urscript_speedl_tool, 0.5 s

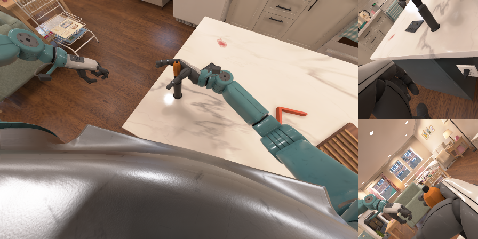R -58 358 320, -92 0 -38, -38 0 92, 96, tips 15 -13 123, 21 106 124, 4 106 126. L -367 454 372, 0 100 0, -91 0 -42, 10, tips 18 -29 106, 17 -65 108, 6 -44 74. Base. Head 15 69. Camera 547, 0 93 36, 100 0 0

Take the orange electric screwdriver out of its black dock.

speedl(in_tool([0.000, 0.000, 0.000, 0.00, 0.00, 0.00]), a=5) # right
rq_move(255) # right
set_thumb([0.105, 0.212, -0.085]) # right
set_index([0.004, -0.052, -0.033]) # right
set_middle([0.002, -0.041, -0.024]) # right
speedl(in_tool([0.000, 0.000, 0.000, 0.00, 0.00, 0.00]), a=5) # left
rq_move(228) # left
set_thumb([0.000, 0.000, 0.000]) # left
set_index([0.000, 0.000, 0.000]) # left
set_middle([0.000, 0.000, 0.000]) # left
set_base([0.000, 0.000, 0.000])
set_head([0.00, 0.00])
